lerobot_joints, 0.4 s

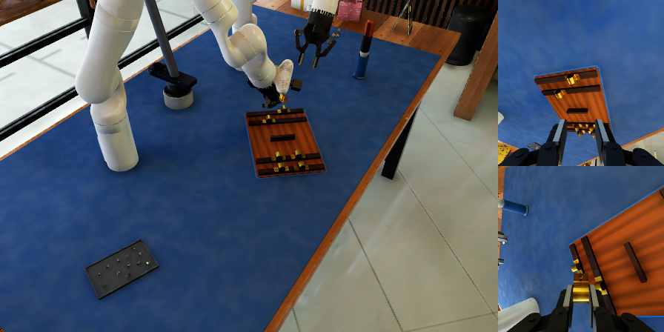R joints 25 28 -4 119 -68 34 44, 378 32 910, -2 61 -79, 23 -77 -60, 18. L joints -5 16 1 123 -39 51 96, 383 211 946, 1 -48 -88, 89 40 -21, 34. Camera 875 -877 1617, -40 60 -70, 83 55 0
{"right_j1.pos": 24.8, "right_j2.pos": 28.0, "right_j3.pos": -4.3, "right_j4.pos": 119.1, "right_j5.pos": -67.8, "right_j6.pos": 33.9, "right_j7.pos": 43.6, "right_grip.pos": 21, "left_j1.pos": -4.6, "left_j2.pos": 15.6, "left_j3.pos": 1.2, "left_j4.pos": 122.8, "left_j5.pos": -38.5, "left_j6.pos": 51.2, "left_j7.pos": 96.0, "left_grip.pos": 40}

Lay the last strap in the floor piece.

{"right_j1.pos": 45.3, "right_j2.pos": 28.0, "right_j3.pos": 5.5, "right_j4.pos": 113.3, "right_j5.pos": -44.5, "right_j6.pos": 30.8, "right_j7.pos": 19.0, "right_grip.pos": 15, "left_j1.pos": -10.2, "left_j2.pos": 14.4, "left_j3.pos": 9.6, "left_j4.pos": 123.3, "left_j5.pos": -30.7, "left_j6.pos": 55.1, "left_j7.pos": 84.6, "left_grip.pos": 40}
